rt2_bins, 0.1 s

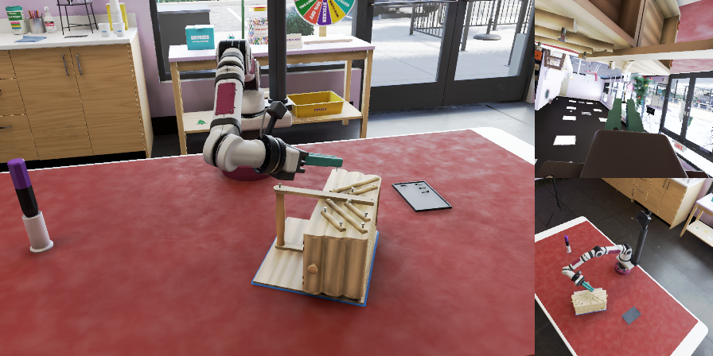R 456 108 215, -32 89 -31, -93 -37 -9, 6. Camera 1202 -152 570, -88 15 -45, 18 98 -2

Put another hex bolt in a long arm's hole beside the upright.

0 129 128 122 132 136 125 255
